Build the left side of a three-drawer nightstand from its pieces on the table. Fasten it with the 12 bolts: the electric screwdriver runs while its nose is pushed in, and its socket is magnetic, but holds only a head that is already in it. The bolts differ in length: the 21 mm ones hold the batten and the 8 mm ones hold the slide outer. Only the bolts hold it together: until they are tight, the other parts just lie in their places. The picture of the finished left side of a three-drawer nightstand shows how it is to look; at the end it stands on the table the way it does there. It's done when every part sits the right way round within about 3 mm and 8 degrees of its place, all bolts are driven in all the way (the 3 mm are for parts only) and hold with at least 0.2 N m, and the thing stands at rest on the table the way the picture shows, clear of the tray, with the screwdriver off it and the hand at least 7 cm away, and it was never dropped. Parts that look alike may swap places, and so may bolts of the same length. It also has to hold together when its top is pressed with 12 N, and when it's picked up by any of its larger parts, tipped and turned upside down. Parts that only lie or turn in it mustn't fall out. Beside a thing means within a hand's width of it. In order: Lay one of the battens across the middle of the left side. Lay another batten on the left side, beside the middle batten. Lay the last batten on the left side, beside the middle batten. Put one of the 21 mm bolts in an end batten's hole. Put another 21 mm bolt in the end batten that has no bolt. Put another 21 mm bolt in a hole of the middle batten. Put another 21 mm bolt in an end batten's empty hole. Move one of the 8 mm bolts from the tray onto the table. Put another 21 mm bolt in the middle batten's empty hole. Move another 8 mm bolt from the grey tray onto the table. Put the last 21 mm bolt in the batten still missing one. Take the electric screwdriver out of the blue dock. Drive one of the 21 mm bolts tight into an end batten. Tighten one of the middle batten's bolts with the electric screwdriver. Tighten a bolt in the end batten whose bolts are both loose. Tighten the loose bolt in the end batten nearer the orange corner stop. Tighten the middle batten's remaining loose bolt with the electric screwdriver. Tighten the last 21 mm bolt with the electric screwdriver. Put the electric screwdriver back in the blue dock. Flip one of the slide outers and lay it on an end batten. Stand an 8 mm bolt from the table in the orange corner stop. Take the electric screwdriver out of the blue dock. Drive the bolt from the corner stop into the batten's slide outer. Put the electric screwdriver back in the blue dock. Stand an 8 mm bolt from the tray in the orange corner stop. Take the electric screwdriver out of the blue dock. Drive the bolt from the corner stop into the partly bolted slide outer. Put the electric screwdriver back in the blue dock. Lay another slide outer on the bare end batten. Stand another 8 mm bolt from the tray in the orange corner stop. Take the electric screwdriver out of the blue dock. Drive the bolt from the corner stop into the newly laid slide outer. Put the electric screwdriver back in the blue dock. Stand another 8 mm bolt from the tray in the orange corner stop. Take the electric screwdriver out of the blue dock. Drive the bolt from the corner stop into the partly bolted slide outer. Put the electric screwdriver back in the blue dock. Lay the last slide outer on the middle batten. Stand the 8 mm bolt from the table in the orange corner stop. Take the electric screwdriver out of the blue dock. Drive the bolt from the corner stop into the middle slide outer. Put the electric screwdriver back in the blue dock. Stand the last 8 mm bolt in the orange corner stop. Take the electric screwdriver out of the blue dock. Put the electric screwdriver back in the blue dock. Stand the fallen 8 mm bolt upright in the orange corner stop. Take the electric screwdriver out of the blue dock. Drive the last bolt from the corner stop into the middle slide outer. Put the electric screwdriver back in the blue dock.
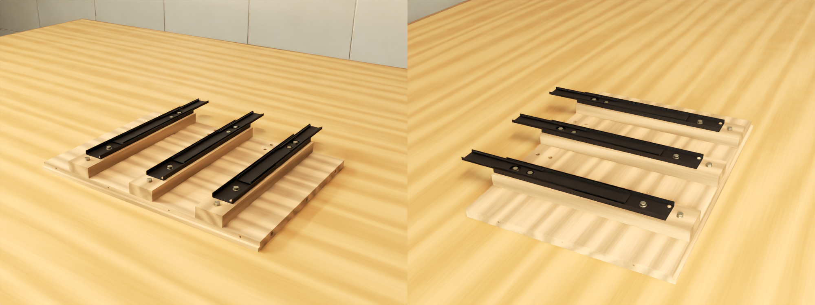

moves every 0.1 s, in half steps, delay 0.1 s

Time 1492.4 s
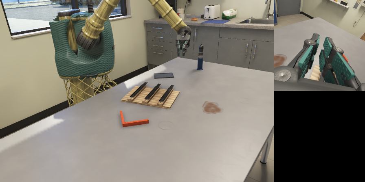C525 R558582549474526407404499527013e488482611

R503500504e499500496
hold
hold
hold
hold
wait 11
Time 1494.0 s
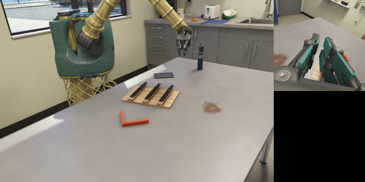C525 R559582550474526407404499527013e488482610

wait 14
R503496508502504500500
R506494515506508497500
R514490524510512497500
R519486534513516494500
R525486547519522491500e507508493
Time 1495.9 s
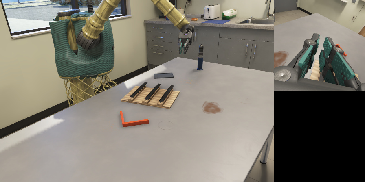C525 R561580555467534412406500535013e489482611

R529486560521528491506
R535488572523532489500e520520497
R543490585524532486509
R545494590524534484500
R546498592522534483507e531528506
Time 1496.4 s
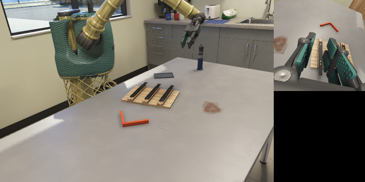C525 R570577573451554431419500558027e493486611

R548500592522532483500
R550500592519530481506
R548500594517530479500
R546502596517532479506e524524513
R547504590515532480500
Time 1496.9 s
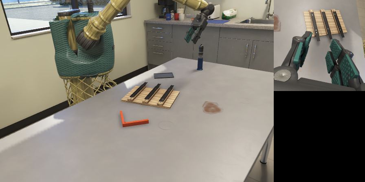C525 R585577602446575461441500581050e502494615

R551508586513530478506
R551508590513530476500
R550506594513532476506e516512514
R548508594510532474500
R550512594508532475504
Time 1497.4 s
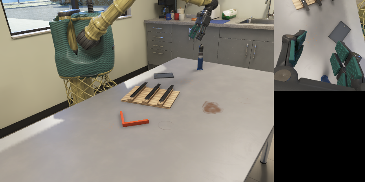C525 R598579626457589485467500594063e507498621

R550512594506530473500
R550516592506532471500
R549524588504534471500e504500526
R548532582502534471500
R541536573502532471500
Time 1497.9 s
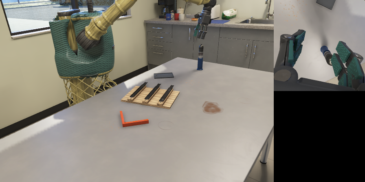C525 R611583648475597498494501600068e509498628

R532534564500528472505
R526528551499524476500
R524524539499520482500
R518522528500516486497
R511516519498512488500
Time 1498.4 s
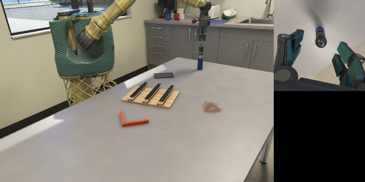C525 R619591663495600501517500599073e509497638

R503506510
hold
hold
hold
R500500500
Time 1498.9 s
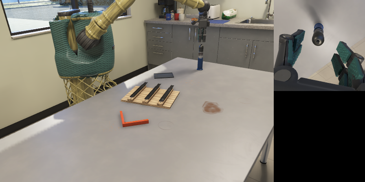C525 R620593665499600500521500598070e509496640

hold
hold
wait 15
R500506502
R500516502
R500528500
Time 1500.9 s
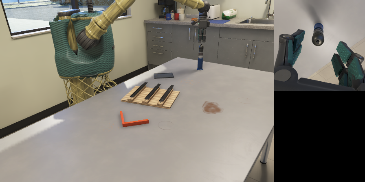C525 R620595665500600500521500598070e509497640

R500540498
R502552498
R502558500500500500491
R500558502
R500554500500500500487
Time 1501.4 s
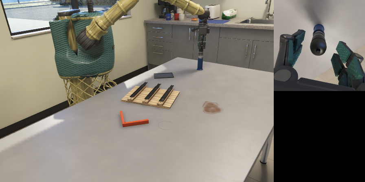C525 R620609664499600500521500598061e513502640

R500542500
R500532502
R498520502
R498510500
Re499502492
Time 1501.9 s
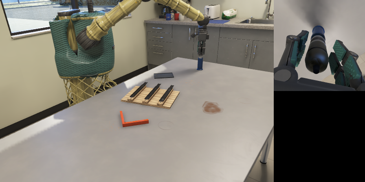C525 R620617665499600500521500598056e515505641

hold
hold
hold
hold
hold
hold
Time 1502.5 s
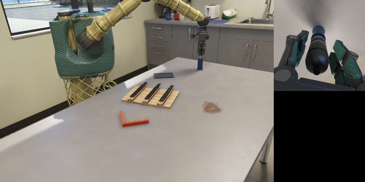C525 R620617664499600500521500598056e515505640

R500500500500500500488
R500500498
R498500498500500500460
R498498498500500500460
R498500500500500500490
R498500500500500500490
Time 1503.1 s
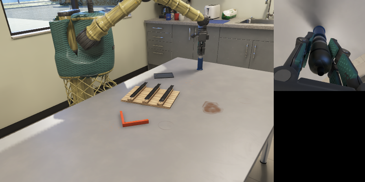C525 R620617664500600500521500598033e515505640

R498500500500500500490
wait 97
R500498502
R500494502
R501486504
R500478502
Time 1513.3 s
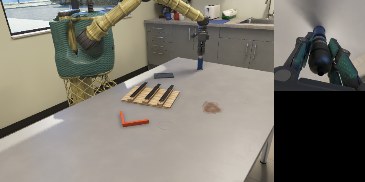C525 R620616664499600500521500598033e515505640

R502466500
R502454500
R500446500500502500500
R496440499500504500500
R489436492500508500500
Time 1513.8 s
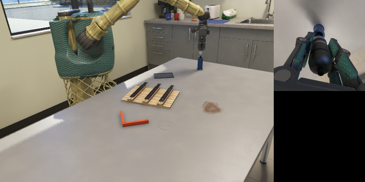C525 R620604664499600500523500597033e512500640

R483436482500514500500
R476440471500522500500
R463448455498530502500
R451458440496538503500
R446468433498544500500e450450479
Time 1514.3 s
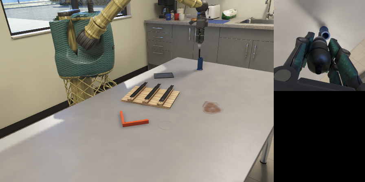C525 R612590654500600500545500589033e501487638

R441476426500546502500
R438482418500544502500
R435486414500544500500
R429486417500544500500
R428488420498542502500
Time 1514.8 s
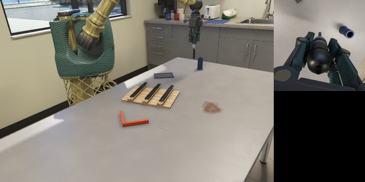C525 R596586634500600500576499565033e489477632

R432494423498540502500
R434500423500538502500
R436500418500538500500
R435498414498538500500e459476482
R431498417498538502500
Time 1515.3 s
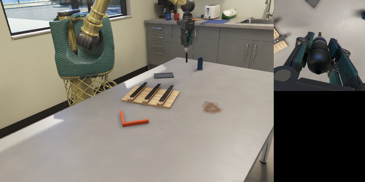C525 R576585609500600500596500529033e473466626

R430498419500538502500
R429498417500538500500
R427496418498538500500
R430494419498538502500
R432496419498538502500e470488486
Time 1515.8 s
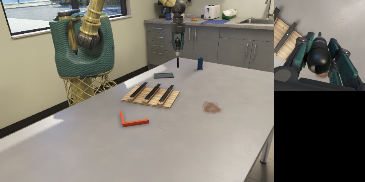C525 R556585586500600500600500492033e463461623

R431502415498538500500
R429504411500538500500
R431502415500536500500
R434502419498536502500
R434502419498538502500
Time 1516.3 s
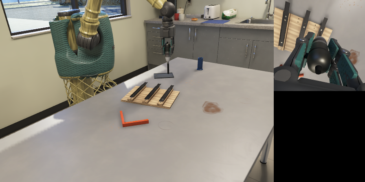C525 R537586563500600501590500457033e456459617

R433502417498538502500e487500478
R433506413498536500500
R431506415500536500500
R432504419500538500500
R432502419498538502500
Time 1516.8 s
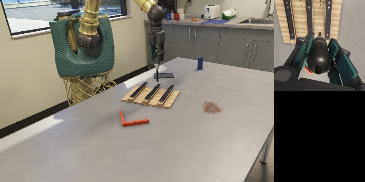C525 R521588541500600501572500430033e452460611

R433504417498538502500
R435508416498538500500e499512468
R433510417498540500500
R430512419498540502500
R432516419498540502500
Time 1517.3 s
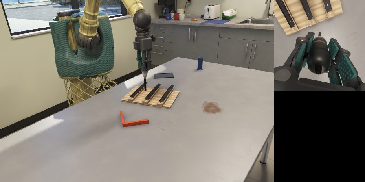C525 R500591516500600501538501407033e452463601

R433520417498540500500e501522449
R433524415500540500500
R433528417500542500500
R441530426498546500500
R446532433498544502500
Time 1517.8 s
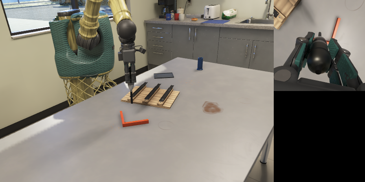C525 R482599493500600501497501400033e454471586

R453534440498540502500
R461534451498534500500
R470530462498528500500e503526467
R476524475498522500500
R486516486498516500500
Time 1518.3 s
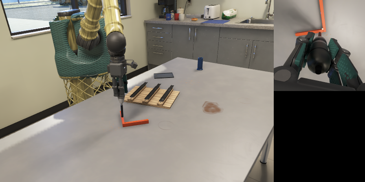C525 R472609480499600501467500405033e457479575

R493508495500510500500
hold
hold
R501496504
hold
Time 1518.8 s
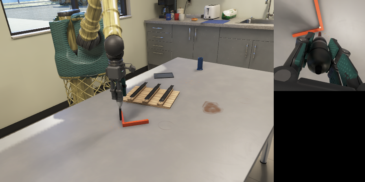C525 R471610479499600501463501407033e457481574

hold
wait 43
R502498502
R504498501
R506500501500500498500
R508500501
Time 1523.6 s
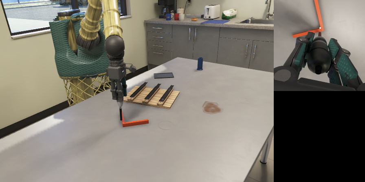C525 R472611479500600501463501407033e458481574

R508500501499500496500
R510500503
R510500503
R510500501
R506500501
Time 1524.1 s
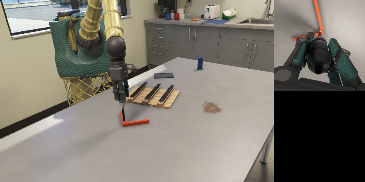C525 R475612479502600501463501407033e458482573

R502498502
R503496504
R505494503498500502500
R502496502499500504500
R500498500
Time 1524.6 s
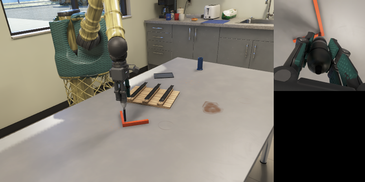C525 R476612479500600500463500407033e460482574

hold
hold
R500498502
hold
R500500500
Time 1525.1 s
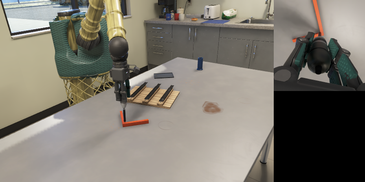C525 R476612479500600500463500407033e460482574

hold
R498496502
hold
hold
R500496502
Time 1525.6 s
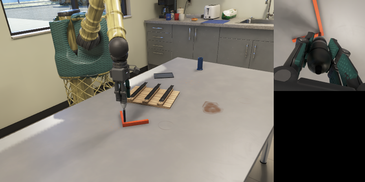C525 R475613479500600500463500407033e460483574

hold
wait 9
R496496501502500498500
R494498501501500494500
R494498499
hold
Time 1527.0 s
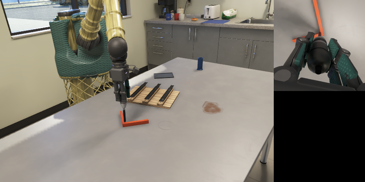C525 R475613479502600501463501407033e458482573

hold
hold
R498498502
hold
hold
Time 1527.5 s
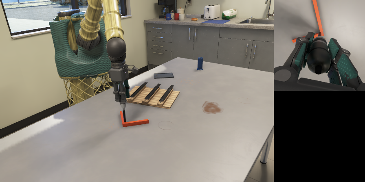C525 R475613478503600501463502407033e457482572

hold
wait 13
R500498502500492500500
R500498500500478500500
R498498500500470500500
R500498500500468500500
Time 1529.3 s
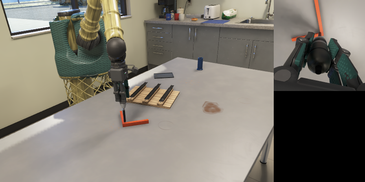C525 R475613478502600501471502404033e456482572

R500498502500468500500
R500498502500468500500
R498498502500468500500
R500498500500468500500
R500496500500470500500
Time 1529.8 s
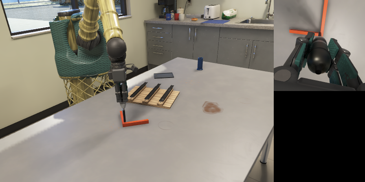C525 R474613478502600502501502400033e449481569

R500496502500470500500
R498496502498468500500e472498490
R498494502498468500500
R500494500500478500500
hold
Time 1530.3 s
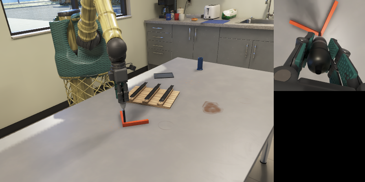C525 R474613478502600502531502405033e442480566

R500498502498498500500
hold
hold
hold
hold
